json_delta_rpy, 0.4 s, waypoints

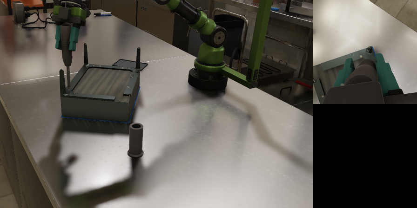R 626 9 243, 29 32 -90, 71 -71 -2, 37. Camera 977 1098 604, -49 -75 -44, -85 52 5

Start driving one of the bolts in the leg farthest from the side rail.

{"arm": {"position": {"x": -1.1, "y": -0.4, "z": -8.1}, "grip": 0.29}}
